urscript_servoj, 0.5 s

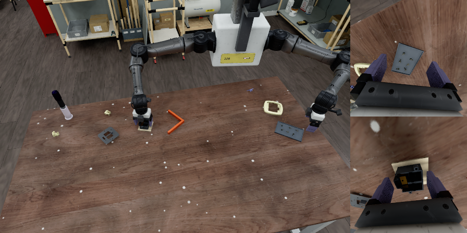R joints 69 84 -86 92 86 -73 18, 421 -588 798, 0 -1 -100, 16 99 -1, 78. L joints 85 59 -91 103 86 -86 -66, 515 335 869, 0 0 -100, 94 -34 0, 94. Torso joints 232. Base. Camera 1284 -392 1824, -66 -1 -75, 2 100 -2
servoj([1.2104, 1.4587, -1.5067, 1.6054, 1.5072, -1.2780, 0.3160]) # right
rq_move(43) # right
servoj([1.4778, 1.0236, -1.5808, 1.7922, 1.5033, -1.4952, -1.1477]) # left
rq_move(0) # left
set_torso([0.232])
set_base([0.000, 0.000, 0.0000])

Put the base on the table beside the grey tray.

servoj([1.1988, 1.4537, -1.5110, 1.5992, 1.5046, -1.2610, 0.3157]) # right
rq_move(152) # right
set_base([0.000, 0.000, -0.0001])
